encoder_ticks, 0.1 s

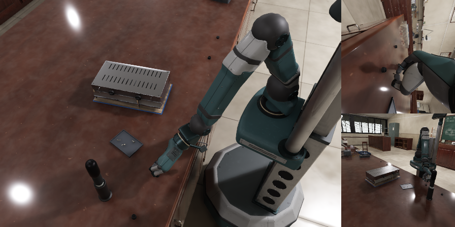R joints -62 23 129 -30 -46, 331 475 41, 60 20 -78, -12 98 15, 0, tips 18 36 106, 19 54 107, 6 43 70. Torso joints 466. Base. Camera 13 847 944, 34 -53 -78, -84 -53 -1
1346,2305,3516,1710,1525,0,18,36,106,19,54,107,6,43,70,466,0,0,2048

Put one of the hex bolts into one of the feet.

1333,2309,3527,1680,1424,0,18,36,105,19,53,107,6,43,70,466,0,0,2048
